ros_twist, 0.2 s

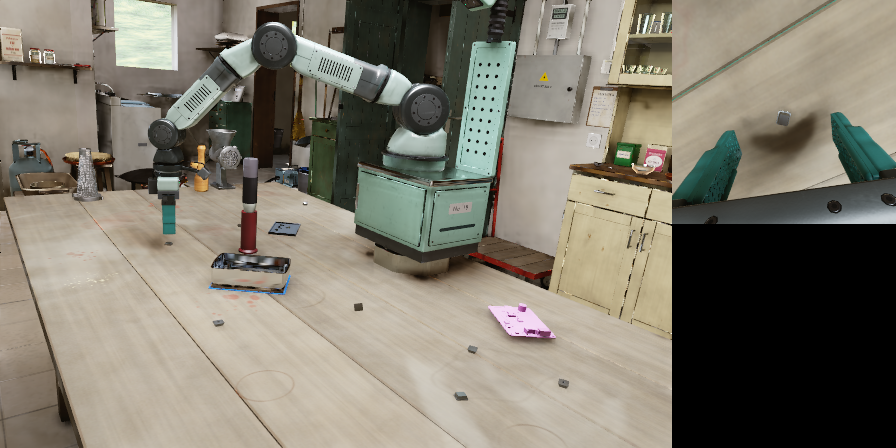R 497 -355 55, -1 0 -100, 31 95 0, 87. Camera 884 850 420, -58 -77 -27, -81 58 8

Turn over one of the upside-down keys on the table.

twist: {linear: {x: 0.006, y: -0.004, z: -0.008}, angular: {x: 0.10, y: 0.36, z: 0.44}}
gripper: {position: 0.078}
